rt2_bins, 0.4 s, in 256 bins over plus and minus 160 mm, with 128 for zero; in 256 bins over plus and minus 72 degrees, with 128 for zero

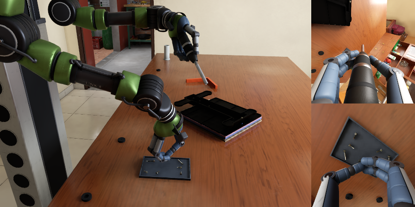R 411 -118 26, -5 -5 -100, -72 -69 7, 0, tips 0 -4 128, 12 4 129, -12 5 130. L 463 106 292, 48 -56 -67, 56 -40 73, 20, tips 0 19 145, 12 -18 146, -12 -19 146. Base. Camera 504 -751 511, -17 89 -42, 98 18 -2

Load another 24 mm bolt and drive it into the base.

0 128 128 130 128 128 128 255 128 128 128 128 128 128 128 128 128 128 128 128 128 128 128 244 128 128 128 128 128 128 128 128 128 128 128 128
